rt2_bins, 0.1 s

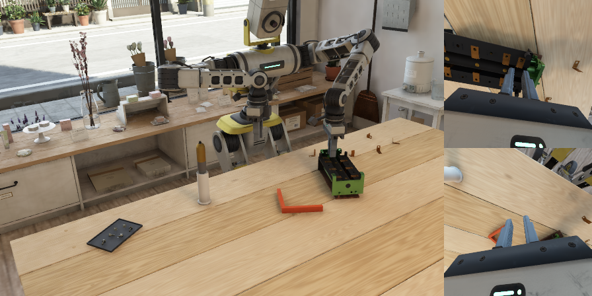R 329 -210 183, 0 -1 -100, -65 76 0, 23. L 434 41 94, 0 -1 -100, -90 44 0, 17. Base. Camera 1536 -977 760, -82 42 -40, 48 88 -5

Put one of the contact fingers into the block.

0 128 128 128 128 128 128 202 128 128 126 128 128 128 215 128 128 128
